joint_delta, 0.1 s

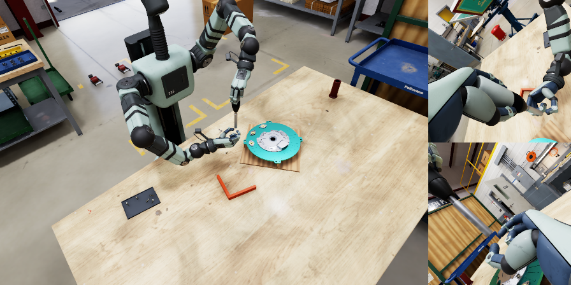R joints 88 24 37 95 -72 10 -8, 514 35 181, -8 97 24, 99 4 16, 7, tips 14 26 90, 15 54 91, 5 36 62, -9 34 55. L joints 156 15 26 90 -13 -45 -37, 510 38 342, 0 -10 -99, -47 88 -9, 27, tips 12 -19 104, 20 -59 106, 5 -58 105, -8 -36 47. Torso joints 630. Base. Camera 1119 -556 983, -55 42 -72, 66 75 -7

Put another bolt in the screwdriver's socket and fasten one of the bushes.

R501504498505496498497501t500500500i500500500m500500500r500500500 L503497503501501501503485t503470489i498516495m500513494r500500500 B520547500
